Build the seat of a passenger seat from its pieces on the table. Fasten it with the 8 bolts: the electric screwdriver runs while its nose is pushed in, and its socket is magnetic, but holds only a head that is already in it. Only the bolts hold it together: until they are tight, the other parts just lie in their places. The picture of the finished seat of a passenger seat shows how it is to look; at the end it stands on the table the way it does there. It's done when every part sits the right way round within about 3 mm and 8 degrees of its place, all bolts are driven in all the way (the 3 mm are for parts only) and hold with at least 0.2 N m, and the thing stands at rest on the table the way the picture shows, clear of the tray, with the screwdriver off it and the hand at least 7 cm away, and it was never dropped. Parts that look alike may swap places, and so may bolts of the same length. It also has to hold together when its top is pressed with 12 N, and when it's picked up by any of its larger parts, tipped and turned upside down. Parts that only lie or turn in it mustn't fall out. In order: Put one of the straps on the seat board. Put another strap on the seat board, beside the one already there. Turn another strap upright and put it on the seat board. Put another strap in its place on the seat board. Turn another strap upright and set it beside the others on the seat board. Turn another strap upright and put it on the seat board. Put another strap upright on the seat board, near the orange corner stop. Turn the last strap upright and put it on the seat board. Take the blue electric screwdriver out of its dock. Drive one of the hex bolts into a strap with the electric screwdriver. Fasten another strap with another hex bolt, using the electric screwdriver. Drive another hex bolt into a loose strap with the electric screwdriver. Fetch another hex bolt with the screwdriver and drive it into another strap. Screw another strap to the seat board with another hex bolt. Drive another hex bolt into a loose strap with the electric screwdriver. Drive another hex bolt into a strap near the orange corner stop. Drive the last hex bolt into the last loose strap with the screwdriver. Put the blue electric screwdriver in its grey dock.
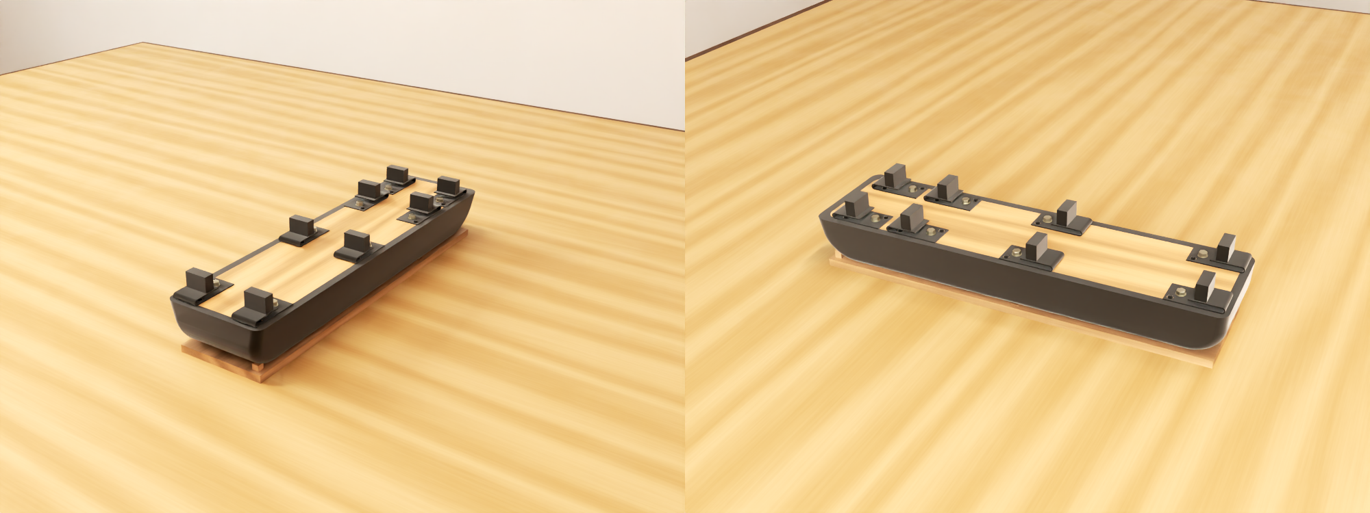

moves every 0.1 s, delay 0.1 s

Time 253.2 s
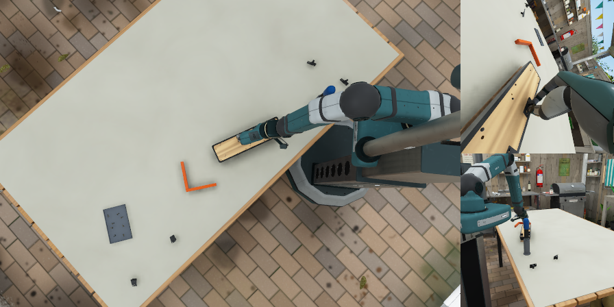C584 R515831305474592528409486460000t515538624i516557625m506544566e586703305

R501502500
R500500500
R500499500
R500498500
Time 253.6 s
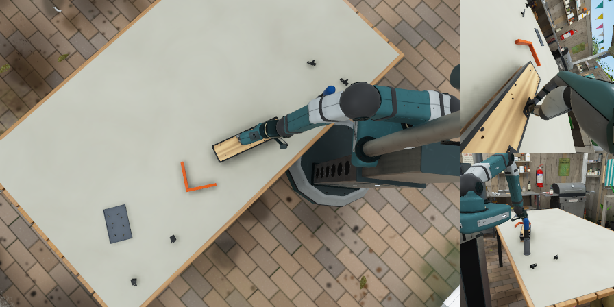C584 R515831305474592528409487460000t515538624i516557625m506544566e586703305

R500498501i500495499
R500501501
R500503500
R500504500
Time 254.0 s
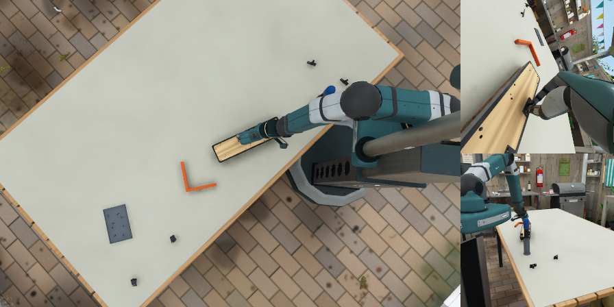C584 R515831305474592528409487460000t516538624i516557626m506544566e586703306

R500503500i501494498
hold
R500503500
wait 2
Rt501505499
hold
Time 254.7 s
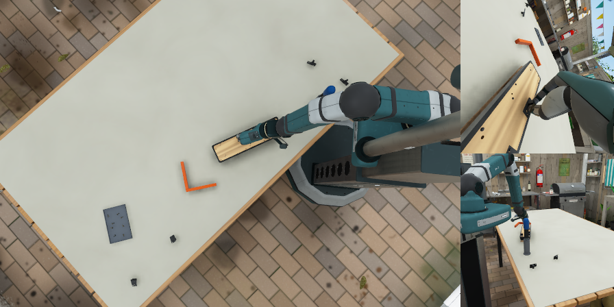C584 R515831305474592528409487460000t515539624i516557626m506544566e586703306

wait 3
Rt501503499i501497499
Rt500501500i500499500
R500502500t500498500i500502500
R500501500t500495500i499504500
R500499501t500498500i500501500
R501497501t500496500i499502500
R501494500t500493501i499504500m500500502
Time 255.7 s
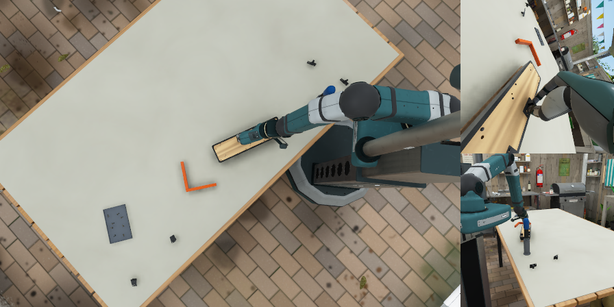C584 R515831305475592528409487460000t515537624i516560626m506544566e586703306

R500489500t500493500m500499505
R500488500
R500490500m500500505
R501493500m500500502
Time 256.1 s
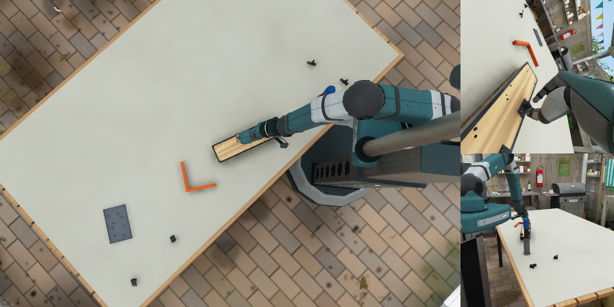C584 R515827305474592528409487460008t515530624i515564626m506543570e588700306

Rm500500502
Rm500500502
hold
hold
hold
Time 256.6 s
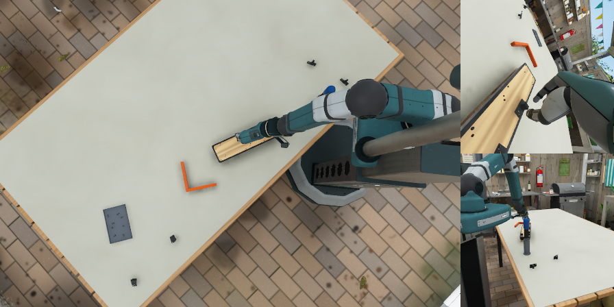C584 R515826305474592528409487460009t515530624i515565626m506543574e588698306

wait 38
R500500500500500499500
R499500500499501498500
R498501500498502496500
R498503499497503493500
R498505499497503491500
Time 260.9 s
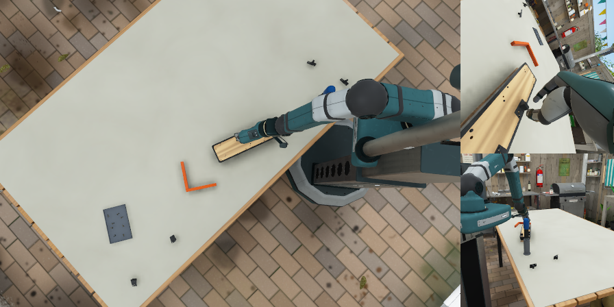C584 R515826305479594527408490462009t515530624i515565626m506543574e588698306

R497506499498503492500
R497507500498502494500
R499507500499502496500
R501506500
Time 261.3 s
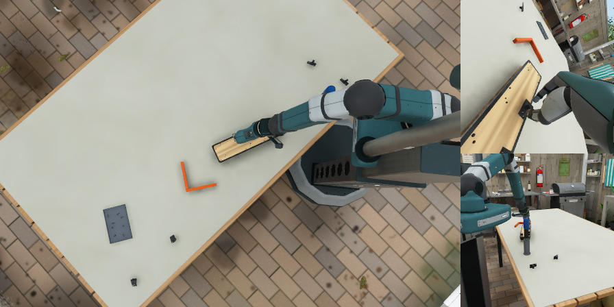C584 R514829305491597524406499466009t515530624i515565626m506543574e588700306

R501504500
R500502500500500500500
hold
hold
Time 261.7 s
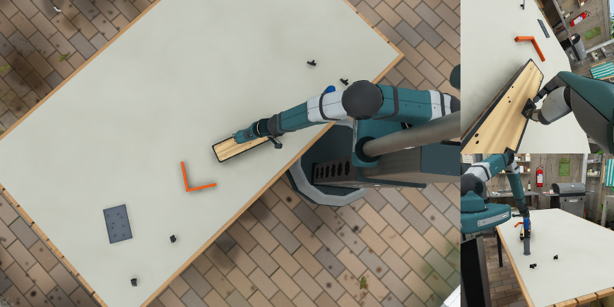C584 R514831305492597524406500467009t515530624i515565626m506543574e587701306

Rt500504500i501493499
hold
Ri501493500
Rt500503500i500496500
Rt500503500i500496500
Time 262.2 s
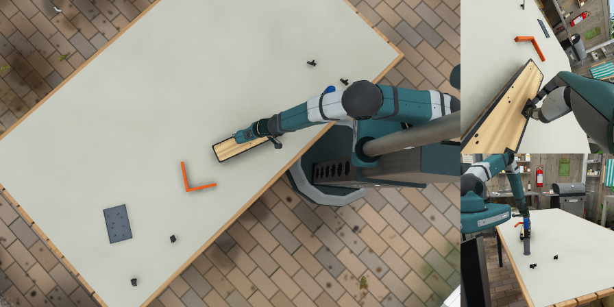C584 R514831305492597524406500467002t515533624i516558625m506543574e587702306

Rt500503500i501494500
Rt500504500i500497500
Rt500501500i500497499
R501500500t500504498i501494497m500500498
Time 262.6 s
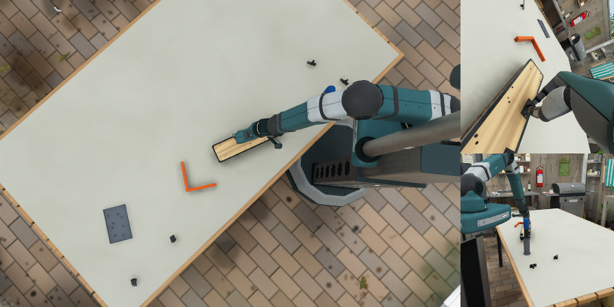C584 R514831305492597524406500467000t515535624i516555627m506543574e587701306

Rt501505498i501495497m500500497
Ri501496498m500500497
Rt500506499i501494498m500500497
Rm500500497
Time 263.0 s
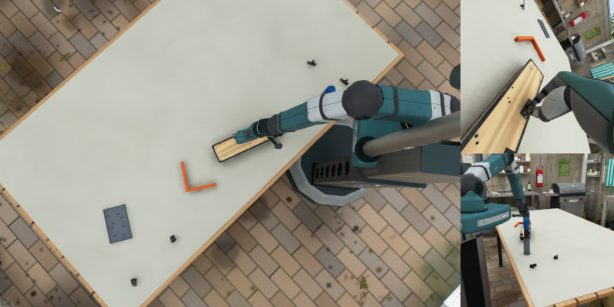C584 R514831305492597524406500467000t516536624i516553625m506543572e587701306

Rm500500497
Rm500500497
hold
Rm500501498
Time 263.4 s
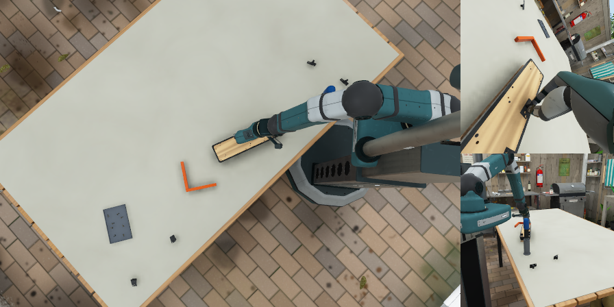C584 R514831305492597524406500467000t515537624i516553626m506544567e587701306

hold
R500499500
hold
R500496500501499500500
R500494499502498501500
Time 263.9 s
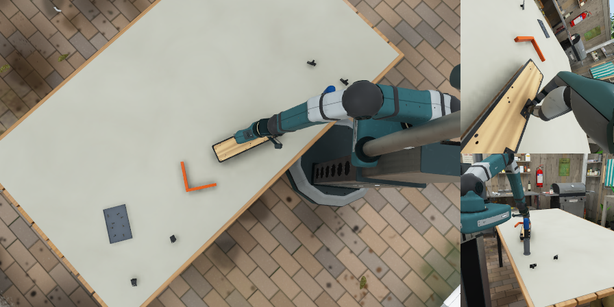C584 R514830305492597524406500467000t515537624i516553626m506545566e587701306

R500492499503496501500
R500491499504495501500
R500491499504495501500
R500492499503496501500
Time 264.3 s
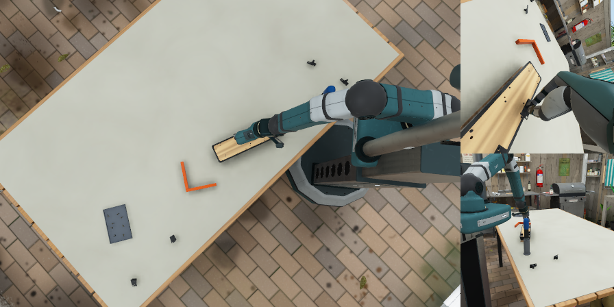C584 R514827305489595528408500461000t515537624i516553626m506545566e588699305

hold
hold
R500500500
Rt501505499
hold
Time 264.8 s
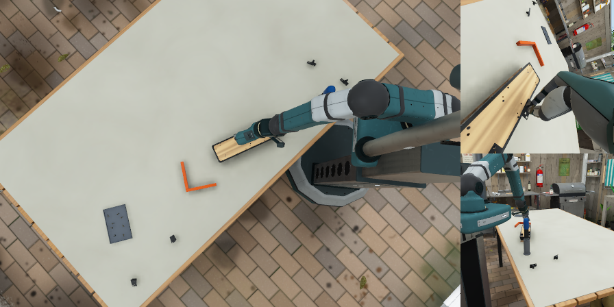C584 R514825304487595529409501458000t515537624i516553626m506545566e589697305

hold
hold
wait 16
Rt502506498
hold
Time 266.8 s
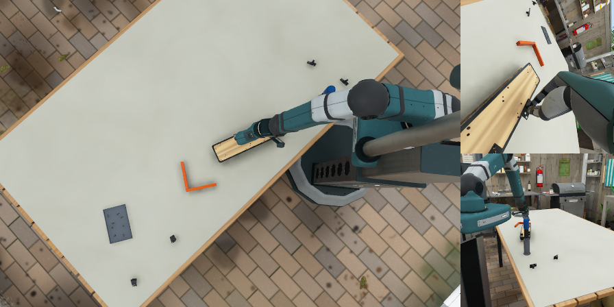C584 R514825304487595529409501458000t515537624i516552626m506545566e589697305

hold
Ri501494498
Rt501505499
hold
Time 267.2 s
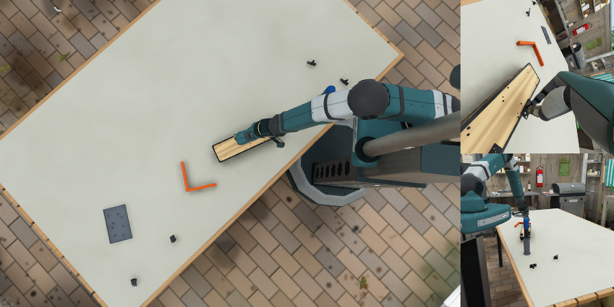C584 R514825304487595529409501458000t515537624i516553626m506545566e589697305

hold
Rt501506498
Ri501495498
hold
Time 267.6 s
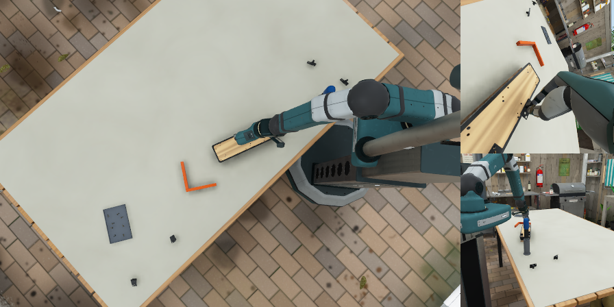C584 R514825304487595529409501458000t515536625i516552626m506545566e589697305

hold
hold
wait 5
R500501500
R500503500499501500500
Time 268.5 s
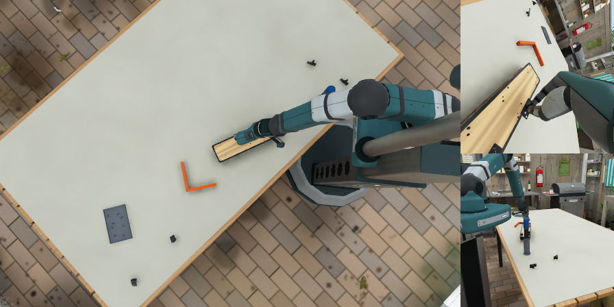C584 R514825304487595529409501458000t515537624i517553626m506545566e589697305

R500505501498502499500
R500507501498502499500
R500507500498502499500
R500507500
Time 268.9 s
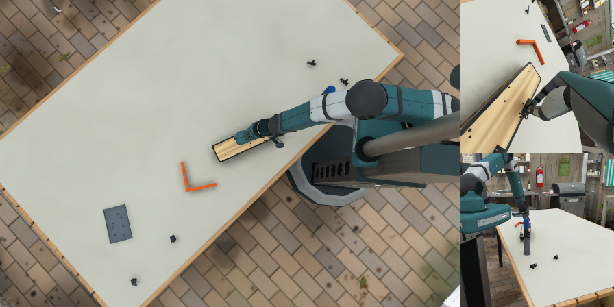C584 R514828305489595528408501461000t515537624i517553626m506545566e588699305

R500506500
R500505500
R500504500
R500503500
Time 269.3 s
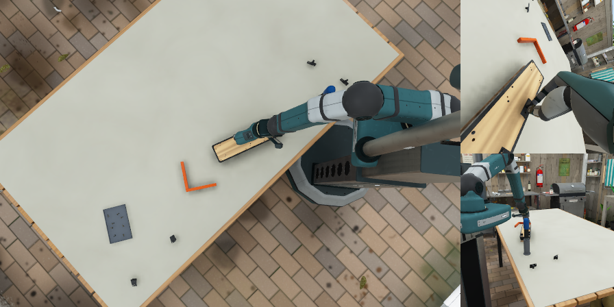C584 R514830304490596527408501462000t515537624i517553626m506545566e587701305

R500503500
hold
hold
hold
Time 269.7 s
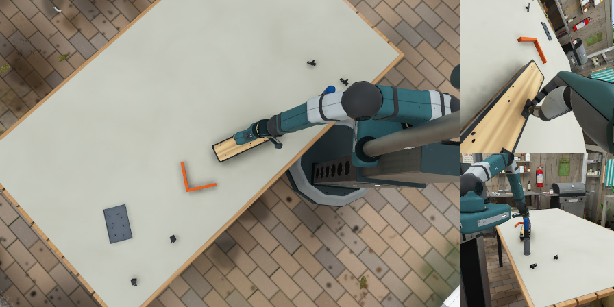C584 R514831305489596527408501462000t514537624i517552625m506545566e587702305

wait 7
Rt503506499
hold
hold
hold
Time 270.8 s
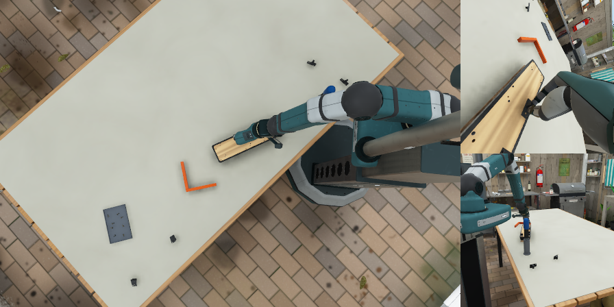C584 R514831305489596527408501462000t515537624i517552625m506545566e587702305

hold
hold
hold
hold
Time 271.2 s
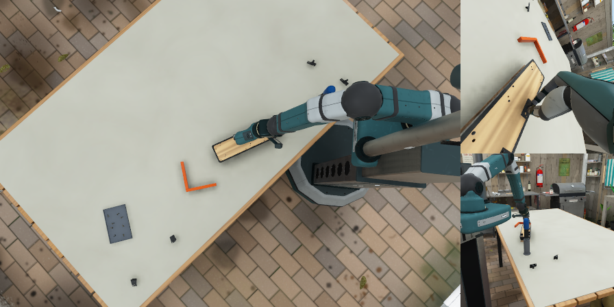C584 R514831305489596527408501462000t515536625i517552625m506545566e587702305

hold
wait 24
R500500500
R500499500
R501498500
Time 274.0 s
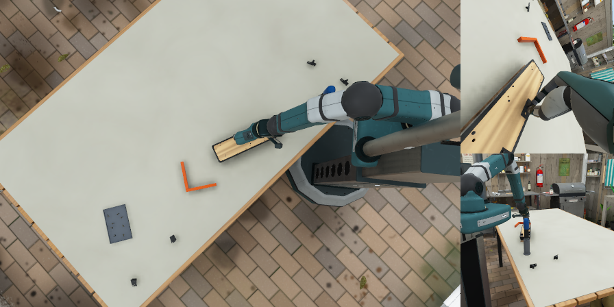C584 R514831305490596527408501462000t515536625i517552625m506545566e587702305

R501497500
hold
R500501500t501506498
R500503500
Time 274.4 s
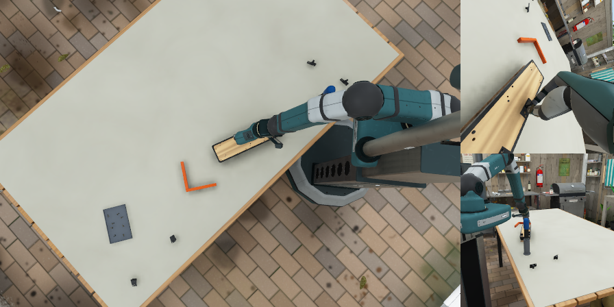C584 R514830305490596527408501462000t516537625i517553626m506545566e587701305

R500503500
R500503500
R500504500
Ri501495499
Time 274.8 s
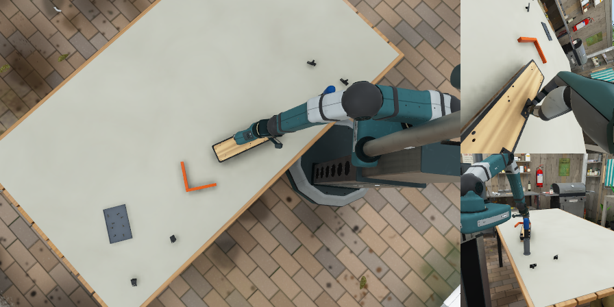C584 R514831305489596527408501462000t515537624i517552625m506545566e587702305

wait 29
Rt503507498
hold
hold
hold
hold
hold
hold
hold
hold
hold
hold
Rt501503499i500498499
R501502500t499500500i500501500
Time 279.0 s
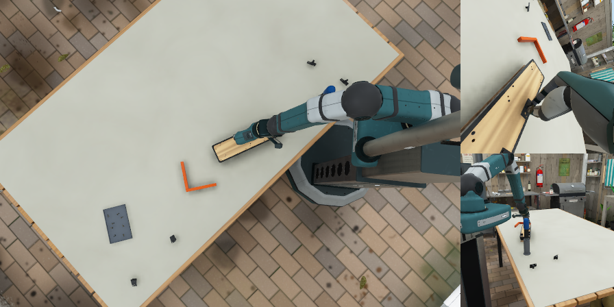C584 R514831305489596527408501462000t515536624i517552626m506545566e587702306

R502501499t500498500i500502500
R501500500t501496500i500504500
R501499500t501498500i500502500
R501498501t501497500i500504500
